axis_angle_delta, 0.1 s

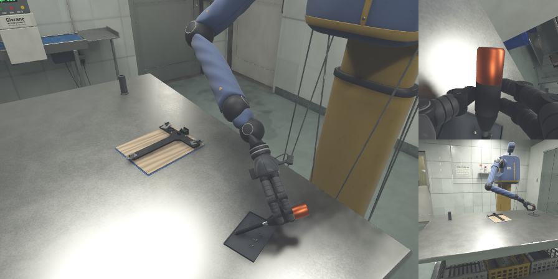R 583 196 71, 19 79 -59, 59 38 71, 28, tips 0 -27 176, 15 24 178, -15 24 178. Base. Camera 1064 523 669, -48 -69 -54, -82 57 0

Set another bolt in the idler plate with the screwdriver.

position: -0.8 -2.8 0.2; rotation: 0.00 0.05 1.00 14.0; gripper: 1.3; thumb: 0.0 2.1 -0.8; index: 0.0 -1.4 -0.5; middle: 0.0 -1.5 -0.5
base: 0.0 0.0 0.0
